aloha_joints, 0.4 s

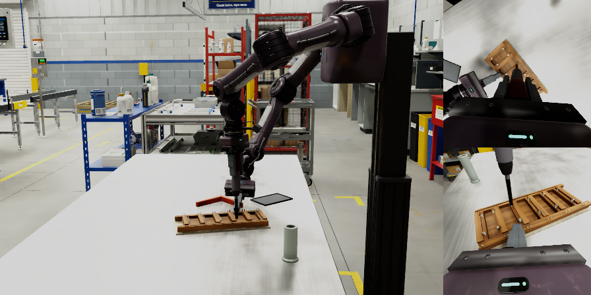R joints 41 9 -114 39 8 33 -130, 437 73 801, 8 85 -51, 100 -9 1, 0. L joints 75 35 -104 92 -71 -12 -64, 432 165 960, -6 4 -100, 50 87 0, 34. Torso joints 927. Base. Camera 343 1708 1336, 9 -98 -19, -100 -9 -1
[1.301, 0.614, -1.820, 1.602, -1.239, -0.201, -1.111, 0.31, 0.724, 0.153, -1.985, 0.677, 0.135, 0.578, -2.273, 0.00, 0.927, 0.000, 0.000, 0.000]

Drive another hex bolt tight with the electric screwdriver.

[1.291, 0.618, -1.825, 1.596, -1.218, -0.208, -1.122, 0.00, 0.723, 0.148, -1.989, 0.667, 0.126, 0.574, -2.271, 0.00, 0.926, 0.000, 0.000, 0.000]
